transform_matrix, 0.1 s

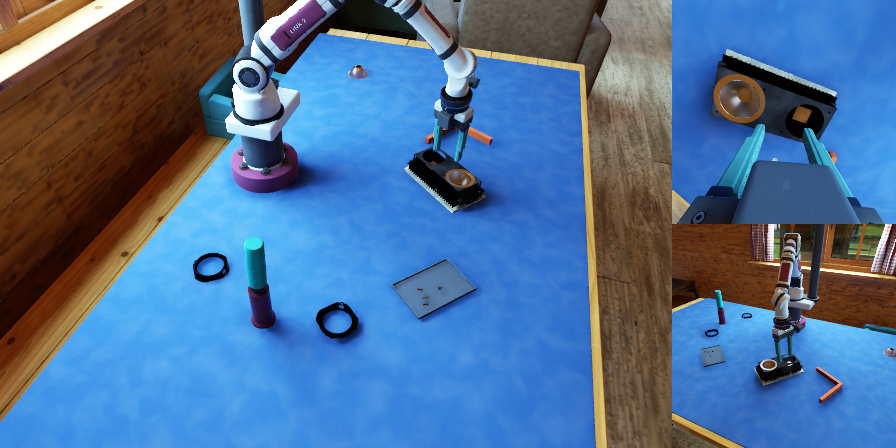R 441 123 86, 3 12 -99, -90 43 3, 51. Camera 486 -901 814, -22 67 -71, 95 31 0
matrix: -0.427 -0.904 0.027 0.441 -0.896 0.427 0.122 0.123 -0.122 0.028 -0.992 0.086; gripper: 0.051

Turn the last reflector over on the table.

matrix: -0.373 -0.928 0.017 0.405 -0.901 0.366 0.233 0.168 -0.222 0.072 -0.972 0.090; gripper: 0.062
